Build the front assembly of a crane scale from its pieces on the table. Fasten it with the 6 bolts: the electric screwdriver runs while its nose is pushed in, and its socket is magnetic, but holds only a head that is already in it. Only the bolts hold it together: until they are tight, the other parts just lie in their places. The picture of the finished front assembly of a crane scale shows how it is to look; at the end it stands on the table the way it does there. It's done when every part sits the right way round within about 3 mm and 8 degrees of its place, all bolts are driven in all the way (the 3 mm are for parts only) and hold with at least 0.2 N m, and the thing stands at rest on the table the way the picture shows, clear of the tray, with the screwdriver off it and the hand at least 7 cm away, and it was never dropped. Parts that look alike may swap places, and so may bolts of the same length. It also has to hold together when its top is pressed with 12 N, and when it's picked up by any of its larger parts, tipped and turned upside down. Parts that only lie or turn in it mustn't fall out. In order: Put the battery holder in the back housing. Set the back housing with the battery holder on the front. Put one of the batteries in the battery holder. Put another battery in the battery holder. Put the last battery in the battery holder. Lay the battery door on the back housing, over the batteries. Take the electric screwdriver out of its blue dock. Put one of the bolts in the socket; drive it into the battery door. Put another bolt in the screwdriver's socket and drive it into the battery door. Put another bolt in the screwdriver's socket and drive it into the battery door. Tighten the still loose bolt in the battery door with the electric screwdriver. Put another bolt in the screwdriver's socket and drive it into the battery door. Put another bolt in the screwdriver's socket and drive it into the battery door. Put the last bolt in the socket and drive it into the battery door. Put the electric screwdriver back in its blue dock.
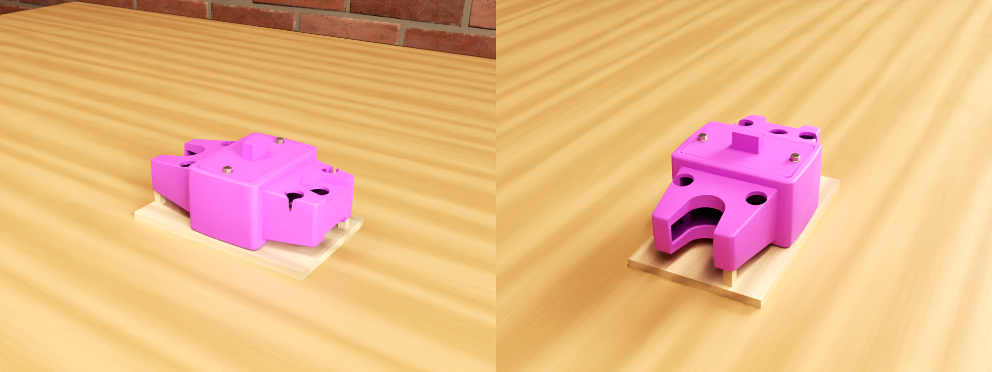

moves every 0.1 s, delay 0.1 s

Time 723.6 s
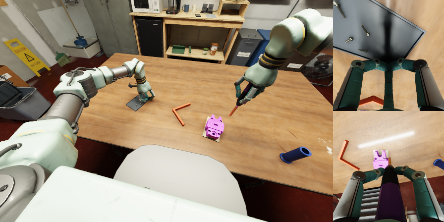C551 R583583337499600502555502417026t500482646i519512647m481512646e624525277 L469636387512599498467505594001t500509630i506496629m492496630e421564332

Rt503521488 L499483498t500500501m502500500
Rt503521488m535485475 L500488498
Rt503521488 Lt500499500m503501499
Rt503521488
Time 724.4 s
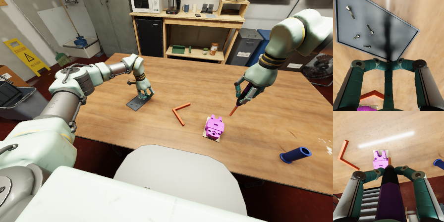C551 R584583337499600502555502417026t500482646i519512647m481512646e624525277 L469632387512599498467505594000t500509631i507496631m493496631e420561332

Rt503521488
Rt503521488
Rt503521488
Rt503521488
Rt503521488
Rt503521488
Rt503521488
Rt503521488
Rt503521488
Rt503521488
Rt503521488
Rt503521488
Rt503521488
Rt503521488
Rt503521488
Rt503521488
Rt503521488
Rt503521488
Rt503521488
Rt503521488
Rt503521488
Rt503521488
Rt503521488
Rt503521488
Rt503521488
Rt503521488
R498497498t503521488 L500497499
R496497498500500501500t503521488 L500495499
R493496498500499503500t503521488 L500490499
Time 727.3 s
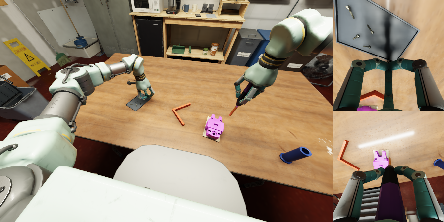C551 R583583337499600502555502417026t500482646i519512647m481512646e624525277 L469632387512599498467505594000t500509631i507496631m493496631e420561332

R490495497500499504500t503521488 L500486498
R489493497500499505500t503521488 L502482496501504499500
R487493496500499505500t503521488 L505480492502509497500
R485492496500498506500t503521488 L510481487503518495500
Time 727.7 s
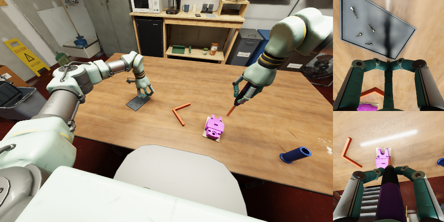C551 R580582336494600501556504417026t500482646i519512647m481512646e624526277 L469627387512599499468505595000t500509631i507496631m493496631e419558332

R482492496499498508500t503521488 L513484482505525492500
R480491496499498509500t503521488 L517486477507530490500
R480491495499498509500t503521488 L519488475509533490500
R480490495500498509500t503521488 L520489474510534490500
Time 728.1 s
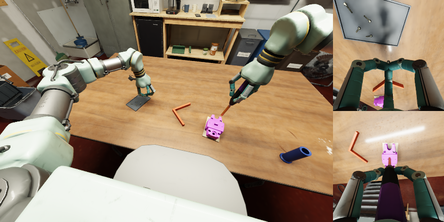C551 R574580335485599500557509418026t500482646i519512647m481512646e624527278 L474621381520598500497501600000t500509631i507496631m493496631e413556330

R480491495500498509500t503521488 L519490475511534490500
R480492495500498509500t503521488 L519491474512534489500
R480492495500498509500t503521488 L520492474513534489500
R480491496500498509500t503521488 L520493473515534489500
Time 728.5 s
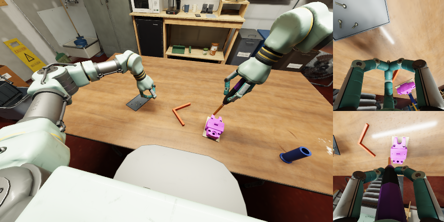C551 R566577334474597499558515420026t500482646i519512647m481511646e625529279 L482618372533594502539485591000t500509631i507496631m493496631e407558327

R480490496500498509500t503521488 L521494473516533489500e490505494
R479490496500498509500t503521488 L521494473518533490500
R479490496500498509500t503521488 L521495473519533490500
R480492496500498508500t503521488 L522495473520532490500
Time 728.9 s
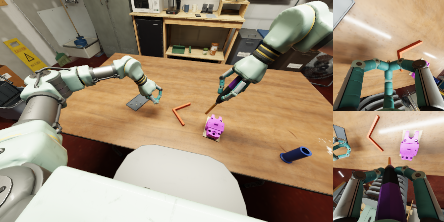C551 R558574333463593498558522421026t500482646i519512647m481511646e625531280 L490616363546588503569461561000t500509631i507496631m493496631e403559324

R482494495500498507500t503521488 L523496473521531490500
R483495495500498507500t503521489m535486476 L523496473522530490500
R485496496500499506500t503521489 L522497473523530490500
R486498497500499505500t503521488 L521496474524529490500
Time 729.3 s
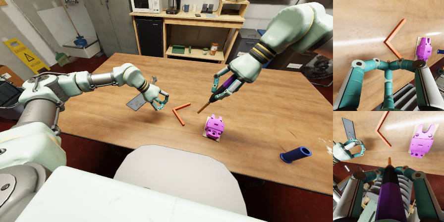C551 R551572331454589497558527423026t500482646i519512647m481512646e624534281 L499614353559581505579441516000t500509631i507496631m493496631e400563322

R488500497501499504500t503521488 L522496474525528491500
R489503497t503521488 L522494473526527491500
R492505498t503521488 L522494472527526491500
R493505498t503521489 L522493473528525491500
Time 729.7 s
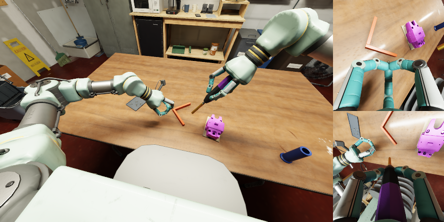C551 R546573331450586497557531424026t500482646i519513647m481512646e624537282 L507613344570572506569435468000t500509631i507496631m493496631e399566320

R494506498t503521489 L521493473528524491500
R495506498t503521488 L522494474528522492500
R497505498t503521488 L522497476526520493500
R498503498t503521488 L523501481521515494500
